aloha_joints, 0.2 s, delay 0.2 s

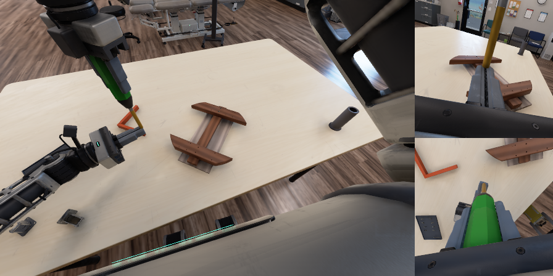R joints 116 -7 -102 66 -61 88 109, 432 100 305, 0 0 -100, -63 -78 0, 33. L joints 19 55 -48 102 -18 34 -114, 428 108 145, 36 -93 0, -93 -36 0, 2. Torso joints 399. Base. Head -15 55. Camera 110 -19 501, 55 -15 -82, -26 -97 0
[0.334, 0.960, -0.833, 1.782, -0.315, 0.600, -1.995, 0.02, 2.018, -0.128, -1.775, 1.147, -1.061, 1.532, 1.898, 0.30, 0.399, 0.000, 0.000, 0.000, -0.261, 0.960]

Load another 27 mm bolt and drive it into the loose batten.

[0.330, 0.958, -0.831, 1.783, -0.314, 0.599, -1.997, 0.00, 2.018, -0.128, -1.772, 1.147, -1.062, 1.531, 1.895, 0.00, 0.399, 0.000, 0.000, 0.000, -0.259, 0.960]
